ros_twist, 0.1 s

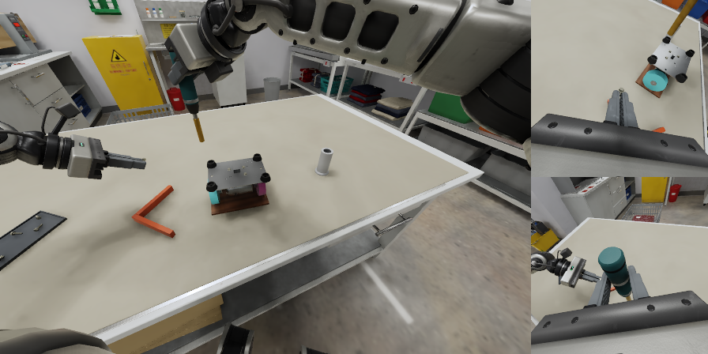R 473 266 326, 30 81 -50, 94 -34 0, 30. L 401 413 134, 64 -48 -60, -60 -80 1, 3. Base. Head 13 42. Camera 122 19 410, 73 17 -67, 22 -98 0

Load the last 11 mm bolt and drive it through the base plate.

right_twist: {linear: {x: 0.000, y: 0.000, z: 0.000}, angular: {x: 0.00, y: 0.00, z: 0.00}}
right_gripper: {position: 0.021}
left_twist: {linear: {x: 0.095, y: -0.140, z: 0.026}, angular: {x: -0.43, y: -0.33, z: -1.17}}
left_gripper: {position: 0.000}
cmd_vel: {linear: {x: 0.000, y: 0.000}, angular: {z: 0.00}}
head: {pan: 0.00, tilt: 0.00}
